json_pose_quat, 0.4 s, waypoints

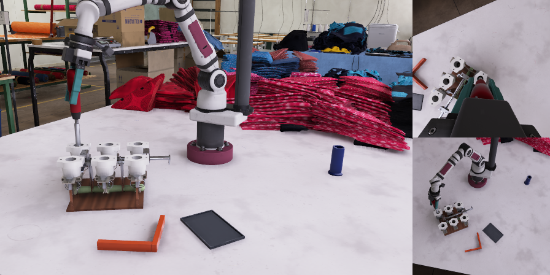R 431 -234 270, 23 -13 -96, -49 -87 0, 34. Camera 1215 547 495, -87 -40 -30, -43 90 3
{"arm": {"position": [0.431, -0.234, 0.270], "rotation": [0.032, 0.959, -0.251, 0.129], "gripper": 0.034}}

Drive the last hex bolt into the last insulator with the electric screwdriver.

{"arm": {"position": [0.431, -0.234, 0.261], "gripper": 0.025}}
